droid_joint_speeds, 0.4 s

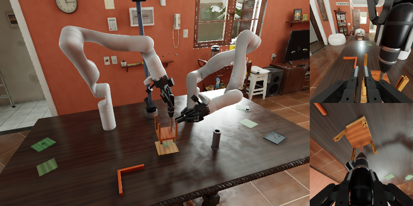R joints -11 40 -89 99 50 63 154, 404 16 291, 19 32 -93, -87 50 0, 36. L joints -27 52 -37 115 -70 51 153, 462 46 216, 0 -97 -25, -100 0 0, 12. Camera 1140 -254 665, -87 22 -43, 27 96 -5

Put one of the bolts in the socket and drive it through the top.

[0.00, 0.00, 0.01, 0.02, 0.01, -0.02, -0.01, 1.00, 0.00, 0.00, 0.00, 0.00, 0.00, 0.00, 0.00, 0.86]
